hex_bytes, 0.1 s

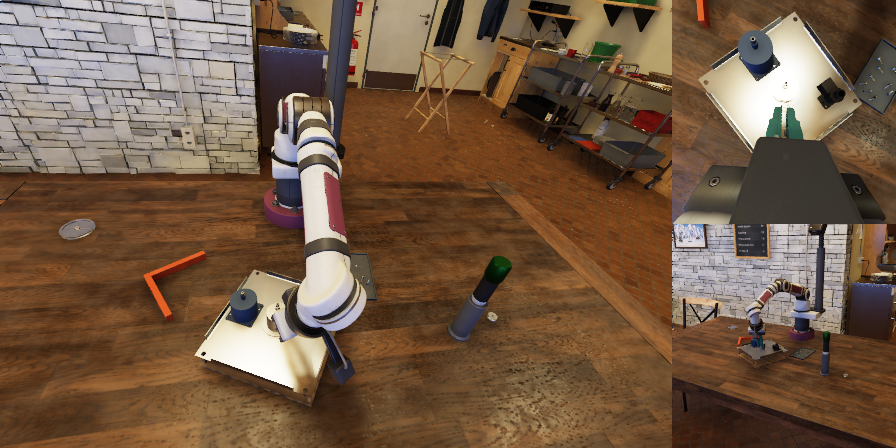R -29 481 303, -22 89 39, 85 -2 53, 6. Camera 1329, 7 62 78, 99 -11 0

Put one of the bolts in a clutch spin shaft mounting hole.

8027F38287F6801823FFF
